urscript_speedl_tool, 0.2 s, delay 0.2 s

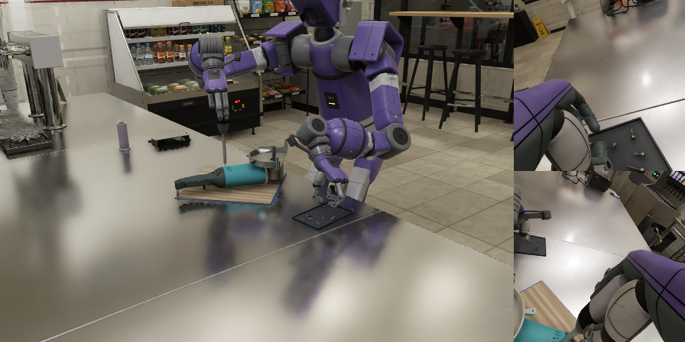R -110 331 1398, 6 100 -3, 10 -3 -99, 29, tips 15 24 124, 23 67 126, 6 69 124, -10 43 56. L 173 537 1172, -19 95 -25, -71 4 71, 5, tips 17 -32 106, 18 -62 108, 6 -43 74, -10 -40 66. Base. Camera 572, -1 34 94, 100 2 0

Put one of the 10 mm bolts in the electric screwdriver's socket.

speedl(in_tool([-0.001, 0.000, 0.012, 0.00, 0.00, 0.00]), a=5) # right
rq_move(217) # right
set_thumb([0.000, 0.000, 0.000]) # right
set_index([0.000, 0.000, 0.000]) # right
set_middle([0.000, 0.000, 0.000]) # right
set_ring([0.000, 0.000, 0.000]) # right
speedl(in_tool([0.000, 0.000, 0.000, 0.00, 0.00, 0.00]), a=5) # left
rq_move(242) # left
set_thumb([0.000, 0.000, 0.000]) # left
set_index([0.000, 0.000, 0.000]) # left
set_middle([0.000, 0.000, 0.000]) # left
set_ring([0.000, 0.000, 0.000]) # left
set_base([0.000, 0.000, 0.00])
